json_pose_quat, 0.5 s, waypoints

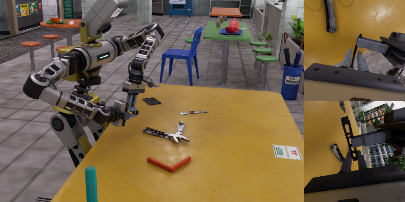R 374 -159 140, 25 94 -22, 11 20 97, 18. L 342 -136 153, -11 -20 -97, -24 -95 22, 19. Base. Camera 1097 -1511 747, -40 85 -34, 90 43 1
{"right": {"position": [0.374, -0.159, 0.140], "rotation": [0.064, 0.122, 0.770, 0.623], "gripper": 0.018}, "left": {"position": [0.342, -0.136, 0.153], "rotation": [0.105, 0.985, -0.127, -0.041], "gripper": 0.019}, "base": [0.000, 0.000, 0.000]}

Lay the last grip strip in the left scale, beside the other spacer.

{"right": {"gripper": 0.000}, "left": {"position": [0.342, -0.135, 0.153], "gripper": 0.000}}
